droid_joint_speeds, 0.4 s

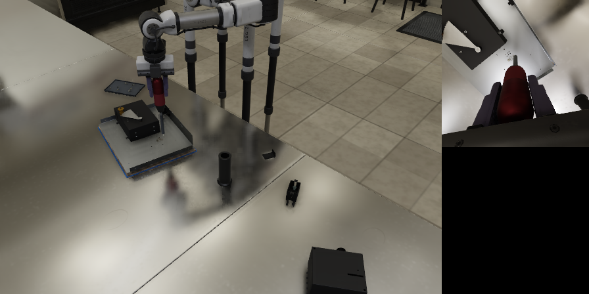R joints -76 96 88 115 84 89 101, 667 138 209, 1 -1 -100, -64 77 -1, 36. Torso joints 673. Base. Camera 1429 884 856, -64 -42 -64, -55 83 0

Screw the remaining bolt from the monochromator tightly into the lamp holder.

[0.00, -0.03, 0.02, 0.00, 0.04, -0.01, 0.00, 1.00, -0.023, 0.000, 0.000, 0.000]
